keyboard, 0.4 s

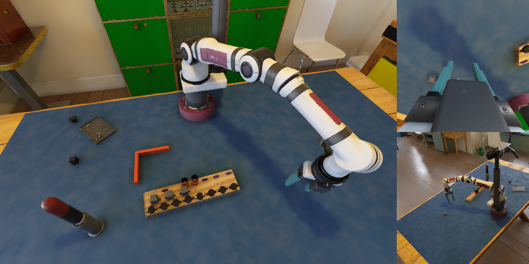R 288 543 235, -1 98 19, -96 -6 29, 48. Camera 614, -2 77 64, 100 3 0

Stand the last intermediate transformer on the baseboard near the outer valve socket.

> d79 f11 w39 k6 e7 j1
